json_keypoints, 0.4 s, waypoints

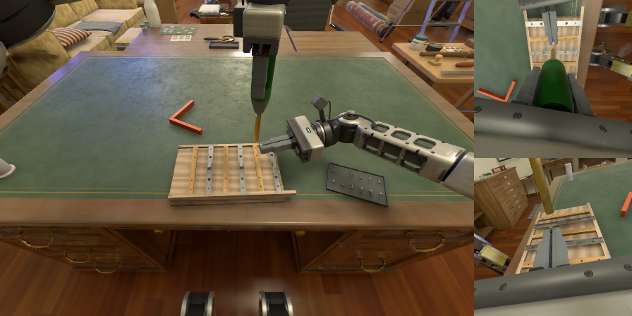R 445 -68 104, -17 97 -16, 99 17 -1, 2. L 445 -43 271, 0 -1 -100, -98 21 0, 38. Base. Head 0 50. Camera 117 0 456, 64 0 -77, 0 -100 0
{"right": {"points": [465.6, -184.8, 123.2, 434.7, -69.9, 104.2, 456.0, -66.2, 104.0]}, "left": {"points": [445.0, -42.0, 390.9, 416.7, -36.7, 270.8, 473.0, -48.7, 270.9]}, "base": [0.0, 0.0, 0.000], "head": [-0.002, 0.872]}

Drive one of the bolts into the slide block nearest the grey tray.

{"right": {"points": [465.0, -184.1, 123.6, 434.9, -69.1, 104.6, 454.6, -65.7, 104.4]}, "left": {"points": [445.0, -49.4, 388.2, 433.9, -47.6, 268.3, 453.5, -51.7, 268.1]}, "base": [-0.3, 0.0, 0.000], "head": [-0.001, 0.872]}
